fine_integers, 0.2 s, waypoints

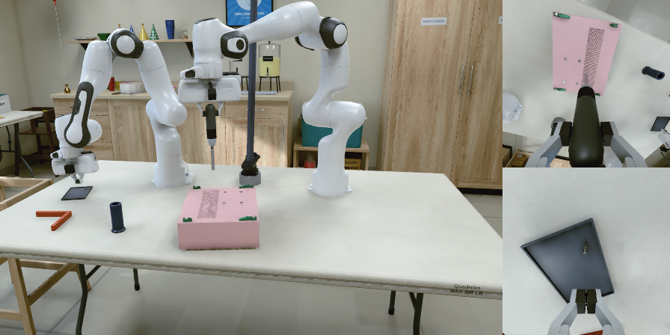R 239 -708 58, 3 11 -99, 2 99 11, 2. L 478 -41 404, 2 2 -100, 35 -94 -1, 32. Camera 1748 316 617, -94 -17 -29, -17 99 -1
23860,-70791,5769,357,31060,1661,176,47847,-4063,40363,-30811,-5486,-403,3225

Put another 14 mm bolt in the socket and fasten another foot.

30093,-64405,8516,-3172,29978,4109,41,47781,-4042,40502,-30827,-5483,-403,35
